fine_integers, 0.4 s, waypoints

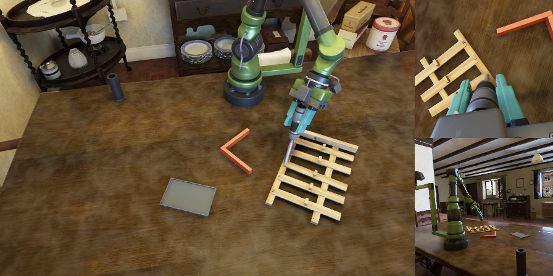R 351 62 917, 34 -40 -85, -87 -48 -12, 34. Camera 884 -242 1508, -66 6 -74, 14 99 -4
35063,6188,91700,24455,-15016,7714,3356

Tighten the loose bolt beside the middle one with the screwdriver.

32513,7944,90711,23438,-14614,10453,0
